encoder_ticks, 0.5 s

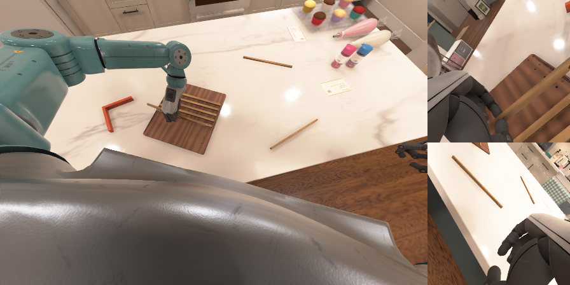R joints 51 87 -67 71 137 -59 -88, 399 -559 94, 0 0 -100, 64 77 0, 10, tips 17 29 107, 17 65 108, 6 43 74. L joints 80 40 -95 91 100 -97 -133, 395 240 48, 5 0 -100, 100 -7 5, 0, tips 18 -35 106, 19 -54 108, 6 -44 69. Torso joints 279. Base. Head 15 69. Camera 133 14 548, 35 9 -93, 25 -97 0
2629,3042,1290,2853,3609,1379,1052,10,17,29,107,17,65,108,6,43,74,2953,2504,971,3079,3186,946,536,0,18,-35,106,19,-54,108,6,-44,69,279,0,0,2048,2213,2830

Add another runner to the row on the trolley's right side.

2629,3042,1290,2853,3609,1379,1052,9,17,30,107,17,65,108,6,43,74,2891,2502,956,3125,3126,1029,587,0,18,-37,106,19,-53,107,6,-44,68,279,0,0,2048,2213,2830
